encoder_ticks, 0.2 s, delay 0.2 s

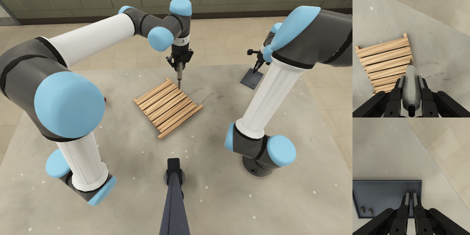R joints -26 26 109 134 90 103, 627 -552 30, 0 0 -100, 77 -64 0, 6. L joints 35 21 84 105 90 57, 498 -53 223, 0 0 -100, 38 -93 0, 27. Camera -97 -3 844, 45 -2 -89, -5 -100 0
1749,2344,3283,3577,3074,3224,6,2447,2283,3003,3240,3068,2700,27

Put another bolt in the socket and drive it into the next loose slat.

1752,2347,3281,3578,3074,3226,8,2447,2283,3004,3241,3068,2700,17
